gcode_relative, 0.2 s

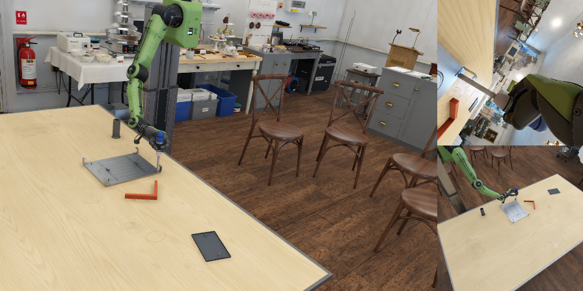R 489 -510 897, 76 -64 -9, 65 76 0, 11, tips 15 35 123, 24 61 125, 7 59 124, -11 44 55. Base. Camera 1656 -1620 1657, -55 73 -40, 75 65 15

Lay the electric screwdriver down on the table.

G91 G1 X0.7 Y-0.7 Z0.9 A0.0 B0.0 C0.0 S0.0
M100 (thumb) -0.7 -3.0 2.0
M100 (middle) -0.7 1.5 1.0
